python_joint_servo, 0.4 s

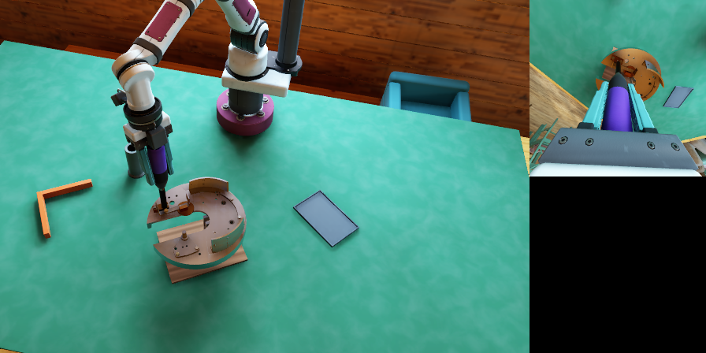R joints 16 30 78 -14 82 -94, 456 -95 239, 10 13 -99, -78 63 1, 35. Camera 1067 175 1042, -63 -6 -77, -18 98 7
arm.servo_j([0.285, 0.521, 1.360, -0.249, 1.432, -1.638])
arm.gripper.move(0.035)

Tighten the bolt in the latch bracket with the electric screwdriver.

arm.servo_j([0.272, 0.537, 1.338, -0.254, 1.435, -1.625])
arm.gripper.move(0.000)
